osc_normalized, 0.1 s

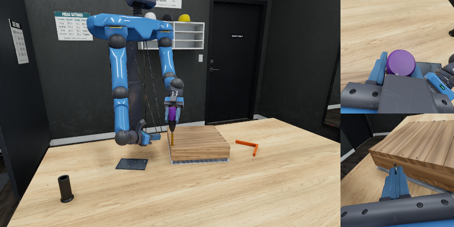R 508 -268 856, 8 96 -26, 100 -8 0, 2. L 646 -298 999, 44 -64 -63, -82 -57 0, 41. Base. Camera 1286 -963 1317, -67 68 -30, 72 70 -1

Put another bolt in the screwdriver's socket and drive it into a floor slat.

[0.000, 0.000, 0.000, 0.000, 0.000, 0.000, 0.93, -0.027, 0.007, 0.035, 0.002, -0.002, -0.013, 0.34, 0.000, 0.000, 0.000]
